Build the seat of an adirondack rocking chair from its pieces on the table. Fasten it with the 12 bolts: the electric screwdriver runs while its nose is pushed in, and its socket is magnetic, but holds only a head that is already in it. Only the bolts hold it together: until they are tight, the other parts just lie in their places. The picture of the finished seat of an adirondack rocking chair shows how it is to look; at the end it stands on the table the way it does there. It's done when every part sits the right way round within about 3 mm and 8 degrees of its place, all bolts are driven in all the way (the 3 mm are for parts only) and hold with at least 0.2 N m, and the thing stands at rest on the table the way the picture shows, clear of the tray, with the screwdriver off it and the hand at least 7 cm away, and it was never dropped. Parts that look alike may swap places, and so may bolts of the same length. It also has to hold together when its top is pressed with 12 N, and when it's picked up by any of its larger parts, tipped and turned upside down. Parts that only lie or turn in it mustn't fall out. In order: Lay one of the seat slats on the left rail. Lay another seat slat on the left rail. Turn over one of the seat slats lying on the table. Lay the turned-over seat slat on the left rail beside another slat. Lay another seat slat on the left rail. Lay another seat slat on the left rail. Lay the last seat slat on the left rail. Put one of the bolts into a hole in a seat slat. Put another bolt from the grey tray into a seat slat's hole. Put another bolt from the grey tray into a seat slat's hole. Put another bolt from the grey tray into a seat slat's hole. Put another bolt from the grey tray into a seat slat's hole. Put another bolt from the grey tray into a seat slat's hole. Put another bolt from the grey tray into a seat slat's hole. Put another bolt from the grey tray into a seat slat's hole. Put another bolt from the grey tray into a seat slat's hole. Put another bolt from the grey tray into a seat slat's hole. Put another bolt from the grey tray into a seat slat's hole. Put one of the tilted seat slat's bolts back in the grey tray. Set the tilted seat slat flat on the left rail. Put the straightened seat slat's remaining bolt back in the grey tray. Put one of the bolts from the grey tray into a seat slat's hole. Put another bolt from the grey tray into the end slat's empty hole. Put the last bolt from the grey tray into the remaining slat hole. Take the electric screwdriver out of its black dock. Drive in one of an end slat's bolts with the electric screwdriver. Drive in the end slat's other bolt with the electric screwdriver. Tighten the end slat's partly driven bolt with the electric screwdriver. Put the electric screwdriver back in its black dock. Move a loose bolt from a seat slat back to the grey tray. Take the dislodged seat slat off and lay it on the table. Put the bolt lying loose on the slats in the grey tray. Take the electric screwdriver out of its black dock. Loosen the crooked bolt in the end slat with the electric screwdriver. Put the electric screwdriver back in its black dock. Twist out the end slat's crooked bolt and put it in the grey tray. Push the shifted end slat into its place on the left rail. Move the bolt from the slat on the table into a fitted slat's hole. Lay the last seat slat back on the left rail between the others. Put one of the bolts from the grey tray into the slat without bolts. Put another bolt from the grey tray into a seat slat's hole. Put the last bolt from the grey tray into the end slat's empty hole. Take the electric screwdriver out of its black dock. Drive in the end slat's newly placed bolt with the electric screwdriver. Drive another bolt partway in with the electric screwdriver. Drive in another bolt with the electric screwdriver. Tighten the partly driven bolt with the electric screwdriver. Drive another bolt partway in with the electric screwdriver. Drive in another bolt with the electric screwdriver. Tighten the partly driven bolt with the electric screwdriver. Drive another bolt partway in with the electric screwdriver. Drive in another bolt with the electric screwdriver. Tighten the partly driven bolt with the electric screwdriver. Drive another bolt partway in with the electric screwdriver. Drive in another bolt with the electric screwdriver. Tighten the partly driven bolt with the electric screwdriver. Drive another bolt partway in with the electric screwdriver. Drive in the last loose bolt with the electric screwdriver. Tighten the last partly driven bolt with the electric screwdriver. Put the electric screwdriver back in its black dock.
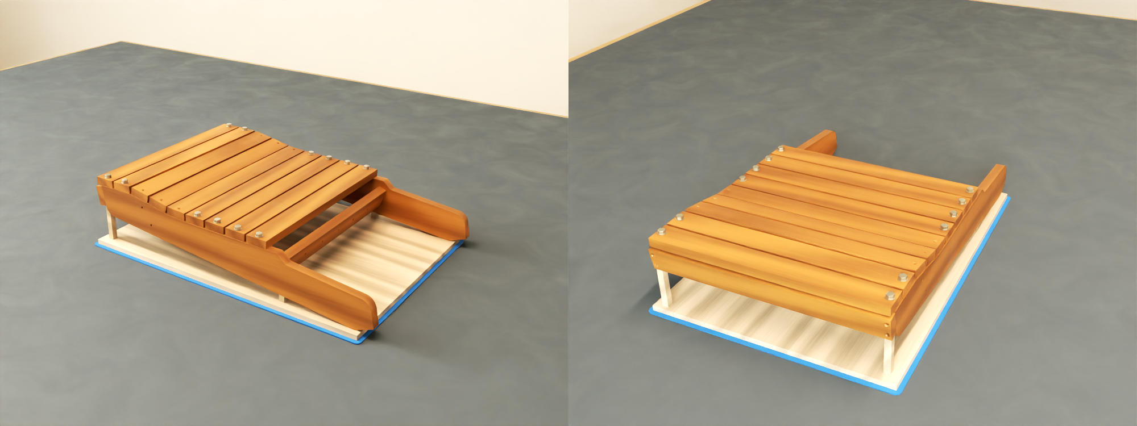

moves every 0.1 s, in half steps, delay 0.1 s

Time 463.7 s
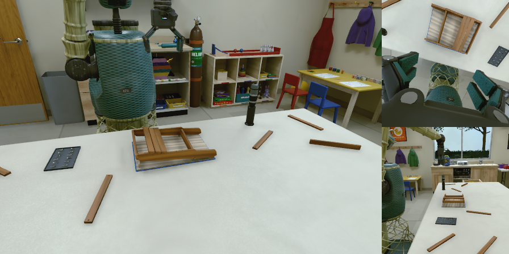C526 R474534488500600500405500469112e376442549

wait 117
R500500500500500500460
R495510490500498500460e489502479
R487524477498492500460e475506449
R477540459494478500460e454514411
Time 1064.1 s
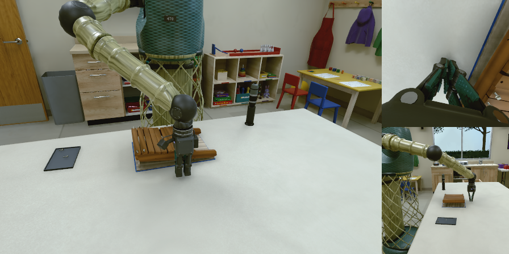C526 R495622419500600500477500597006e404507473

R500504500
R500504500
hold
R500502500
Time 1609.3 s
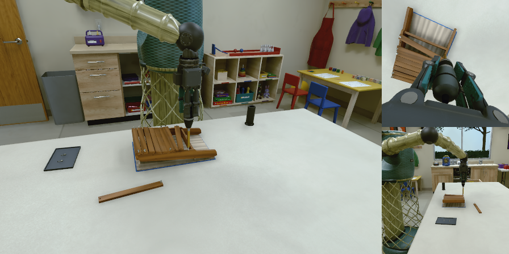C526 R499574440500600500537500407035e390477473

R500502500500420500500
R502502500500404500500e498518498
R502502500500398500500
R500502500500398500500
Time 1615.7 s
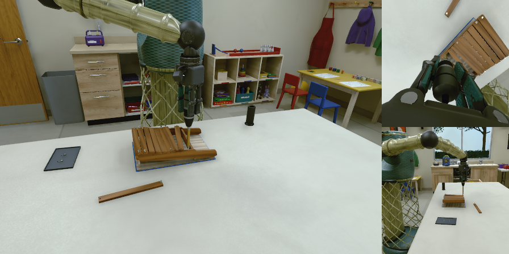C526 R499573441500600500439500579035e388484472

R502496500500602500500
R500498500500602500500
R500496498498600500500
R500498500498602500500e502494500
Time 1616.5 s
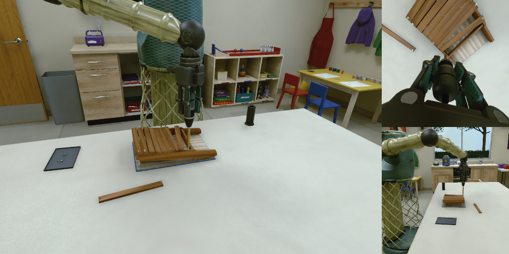C526 R499573440500600500577500564035e389480473

R500496500500602500500
R500498500500602500500
R500498500500602500500
R498498502500600502500e502492500
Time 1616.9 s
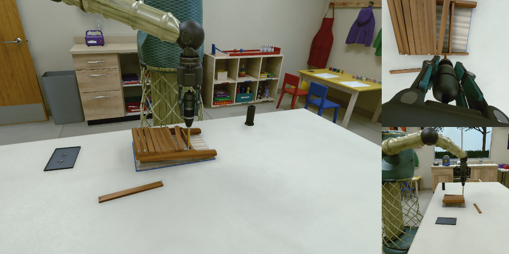C526 R499573440500600500600500493035e389478473

R498496502500600502500
R500496502500602500500
R500498502500592500500
R500496502500572500500
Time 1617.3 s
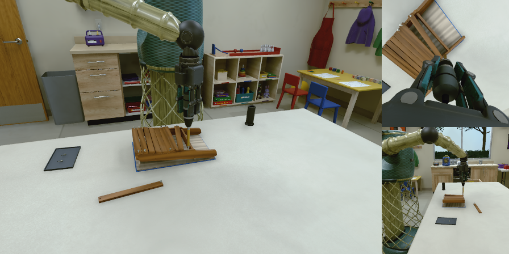C526 R499573440500600501568500426035e390476473

R500496500500546500500
R500500500500520500500
R500502502
R500502502
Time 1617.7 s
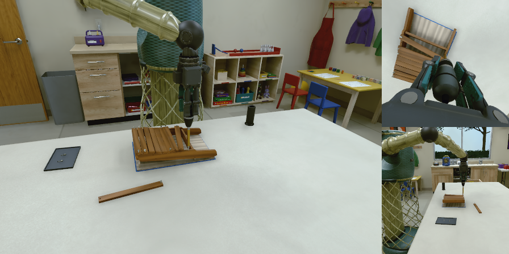C526 R499573440500600501536500407035e390474473

R500500500
R498500500
R498500498
R500498498
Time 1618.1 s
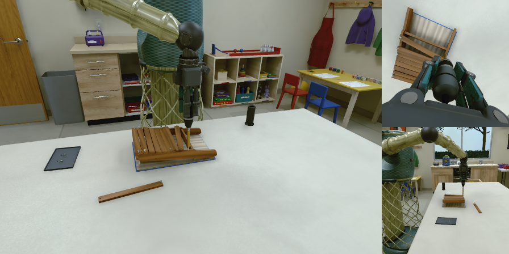C526 R499574440500600501536500407035e390475473

R502498500
R504496502
R504496502
R502498504
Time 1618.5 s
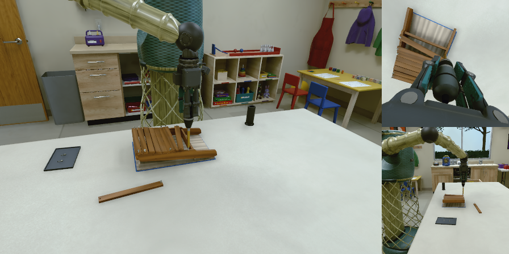C526 R499574440500600501536501407035e390475473

R500498504
R498498504
R498498502
R496500500
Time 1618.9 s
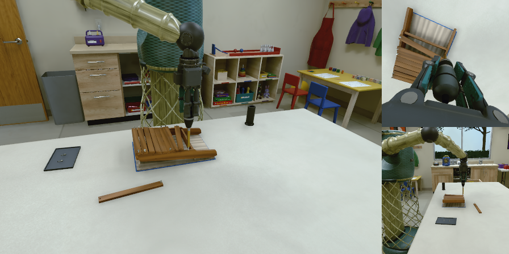C526 R499574441500600500536500407035e390474473

R498500500
R500500498
R502500500
hold
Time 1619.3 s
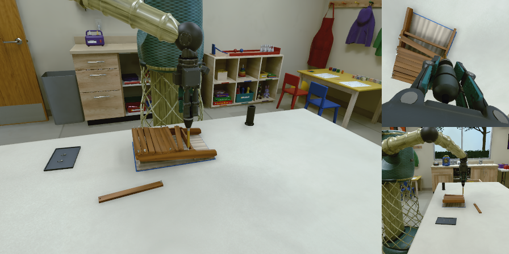C526 R499574440501600500536500407035e390475473

R502502502
hold
R500502502500488500500
R500502500500468500500e498512500
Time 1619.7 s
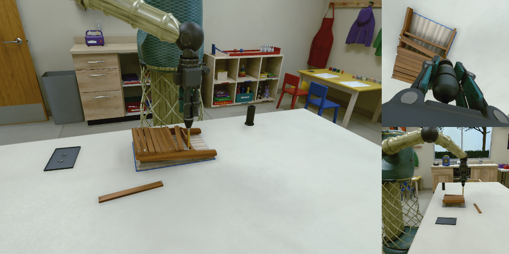C526 R499574440500600500536500407035e390475473

R500500500500442500500
R500500500500416500500
R502500500500402500500
R502500500500398500500
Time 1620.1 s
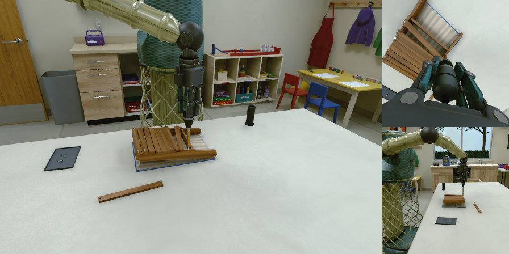C526 R499574440500600500570500429035e390476473

R502500500500396500500e498518496
R502500500502398500500
R500500500502400500500
R500500502500398500500
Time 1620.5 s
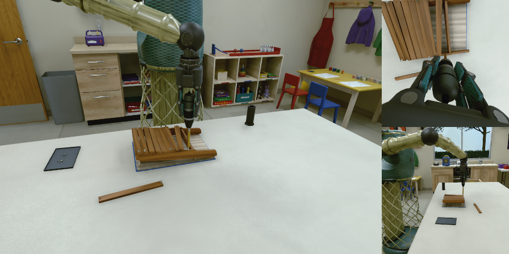C526 R499574440500600500599500489035e389479472

R500500502500396500500e498514500
R500500500500398500500
R500500500500398500500
R502500500500398502500
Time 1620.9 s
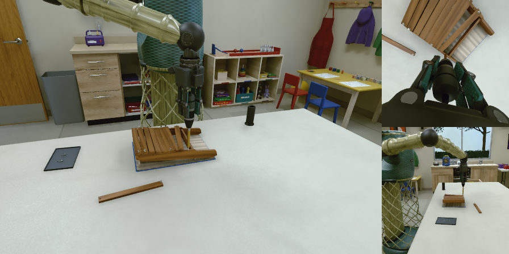C526 R499574440500600500574500568035e388482472

R502500502500398502500
R500500502500398500500e498512498
R498500502500398500500
R498500502500398500500
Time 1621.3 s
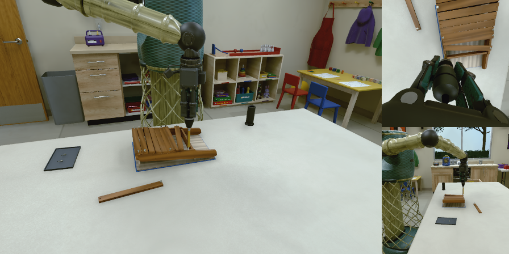C526 R500574441500600500505500600035e388483472

R500500502500398500500
R500500500500398502500e500510500
R500500500500398502500
R498500502500398500500
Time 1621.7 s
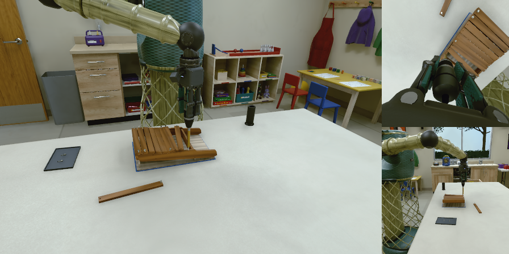C526 R499574441500600500435500576035e387484472

R498500502500396500500
R500500500500398500500
R500500500500398500500e500510500
R500500500500398500500
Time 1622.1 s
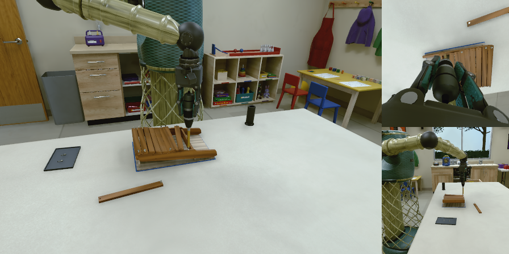C526 R499574441501600500400501510035e387485472

R498500500498400500500
R500500500500404500500
R500500500500424500500
R500500502500448500500
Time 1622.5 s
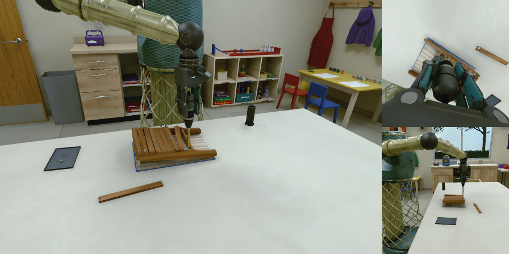C526 R499574441501600500416501446035e386487473

R500500502500474500500
hold
hold
hold
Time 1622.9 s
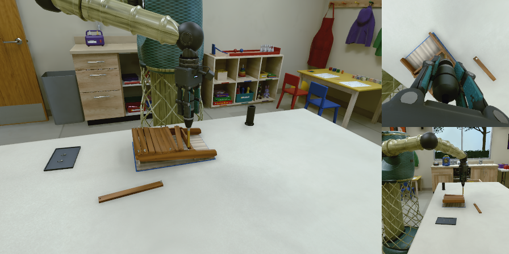C526 R499574441500600500438500422035e386486473

hold
R500500500
hold
hold
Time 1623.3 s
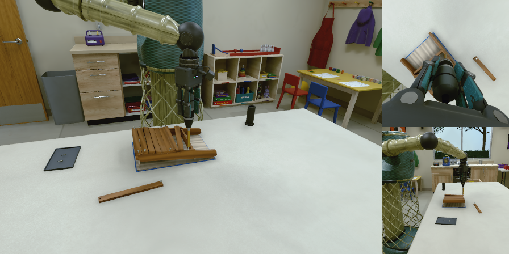C526 R499574441500600500437500422035e386486473

hold
hold
hold
hold
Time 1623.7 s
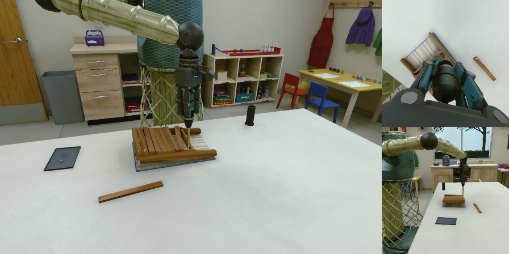C526 R499574441500600500437500422035e386486473

hold
hold
hold
hold
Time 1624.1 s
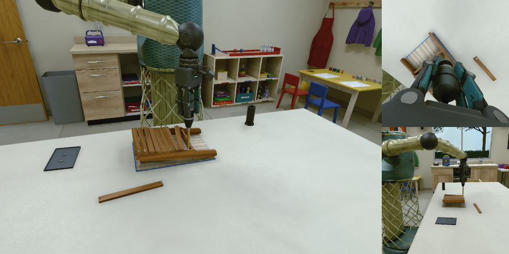C526 R499574441500600500437500422035e386486473

hold
hold
hold
hold
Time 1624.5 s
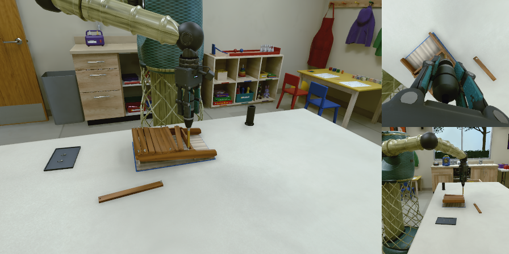C526 R499574441500600500437500422035e386486473

hold
hold
hold
hold
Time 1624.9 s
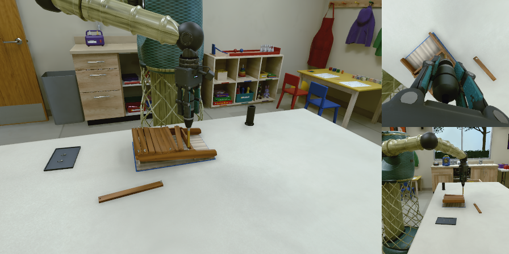C526 R499574441500600500437500422035e386486473

hold
hold
hold
hold
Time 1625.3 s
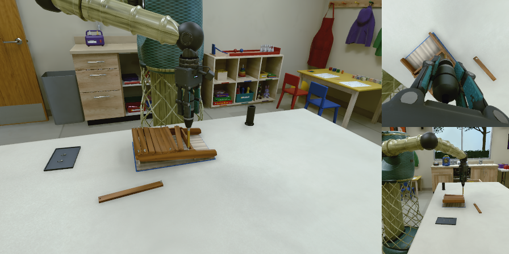C526 R499574441500600500437500422035e386486473

hold
hold
hold
hold
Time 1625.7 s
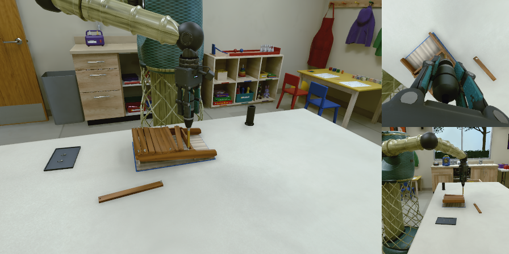C526 R499574441500600500437500422035e386486473

hold
hold
hold
hold
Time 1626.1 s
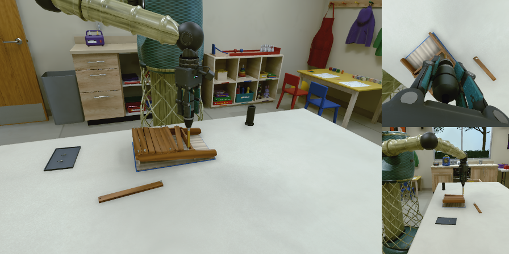C526 R499574441500600500437500422035e386486473

hold
hold
hold
hold
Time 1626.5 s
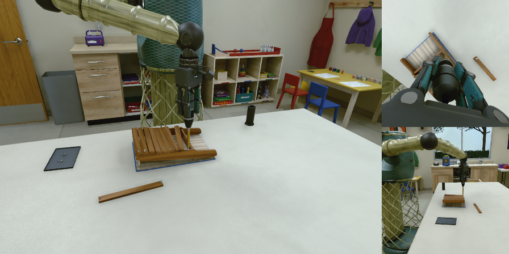C526 R499574441500600500437500422035e386486473

hold
hold
hold
R500500500500502500500
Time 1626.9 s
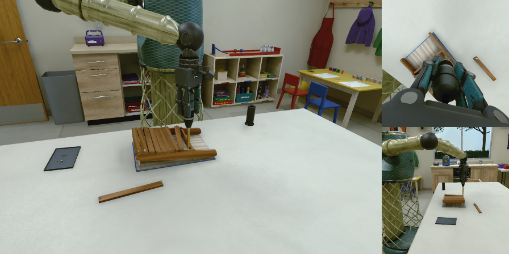C526 R499574441500600500437500422035e386486473

R500496500500504500500
R500496500500504500500
hold
hold
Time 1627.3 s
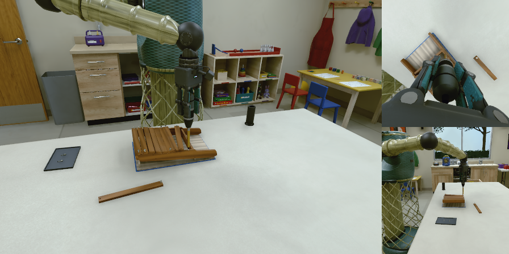C526 R499574441501600500436501423035e386486473

R502496502
hold
hold
hold
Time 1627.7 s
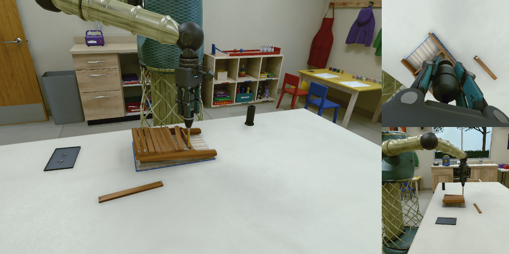C526 R499574441500600500436500424035e386486473

hold
R500494500
hold
hold
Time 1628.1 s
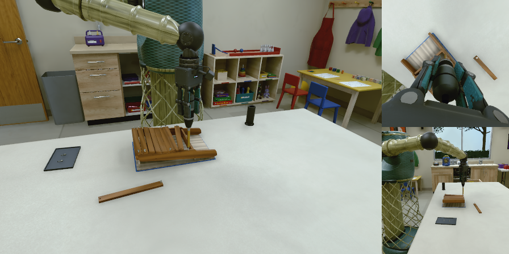C526 R499574441500600500436500424035e386486473

hold
hold
hold
hold
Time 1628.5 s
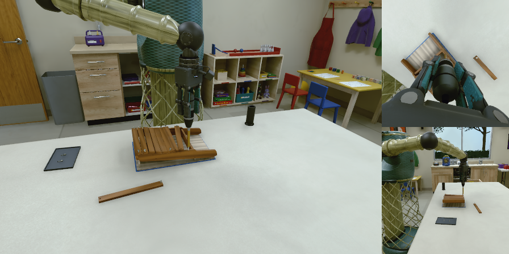C526 R499573441500600500436500424035e386486473

hold
R500494502
hold
hold
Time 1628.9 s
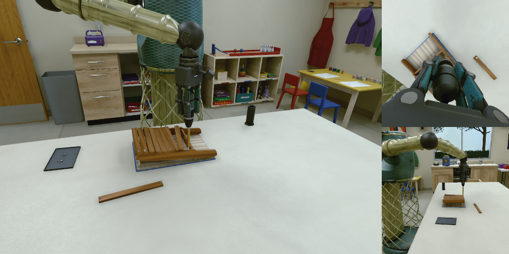C526 R499573441501600500436500424035e386486473

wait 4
R500496500
R500494500
R500492500
hold
R500494502
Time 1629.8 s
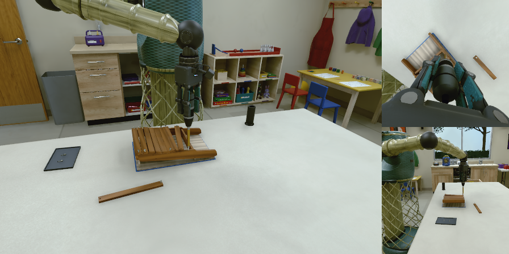C526 R499572441500600500436500424035e386486473

hold
hold
hold
R502498500
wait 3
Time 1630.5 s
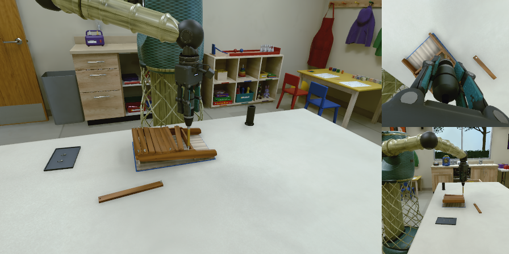C526 R499572441501600500436500424035e386486473

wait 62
R500494500
R500480502
R504462504500502500500
R517450519
R535448540500504502500
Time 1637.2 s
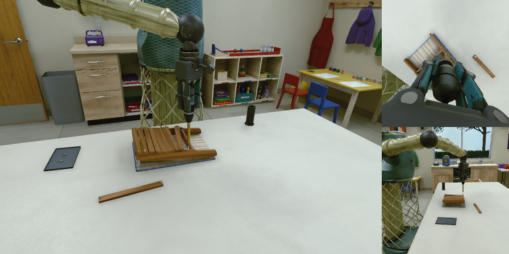C526 R499567441501600500435501424035e386484473

R554462559500510502500
R564480568500514500500
R567492576500514500500
R567496576500514500500e556498493
